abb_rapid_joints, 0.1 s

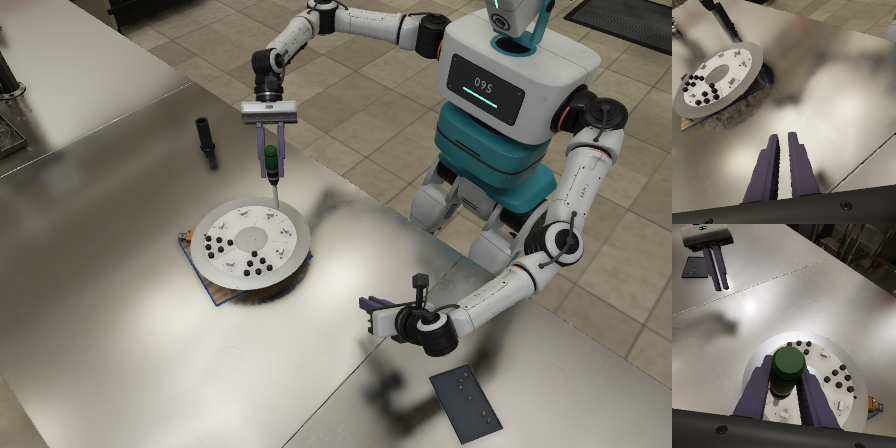R joints 91 62 -87 91 -68 53 -31, 592 -227 226, 42 57 -70, 81 -59 0, 30. L joints 69 23 -61 35 -68 88 -112, 596 131 93, -11 -75 -65, -91 34 -24, 12. Torso joints 323. Base. Camera 1028 515 1025, -43 -49 -76, -77 64 1
T_ROB_R: MoveAbsJ [90.7,61.9,-87.2,91.5,-68.0,52.7,-31.3], vmax, fine, tool0;
T_ROB_R: g_MoveTo 30.0;
T_ROB_L: MoveAbsJ [69.5,23.4,-61.5,35.0,-67.6,87.6,-112.1], vmax, fine, tool0;
T_ROB_L: g_MoveTo 12.3;
Set_torso [322.8];
Set_base [0.0,0.0,0.0];

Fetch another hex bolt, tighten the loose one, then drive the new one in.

T_ROB_R: MoveAbsJ [88.3,63.4,-87.2,91.2,-67.2,51.5,-34.3], vmax, fine, tool0;
T_ROB_R: g_MoveTo 0.3;
T_ROB_L: MoveAbsJ [71.6,24.4,-64.0,34.5,-71.0,90.9,-118.5], vmax, fine, tool0;
Set_base [0.0,0.1,0.0];
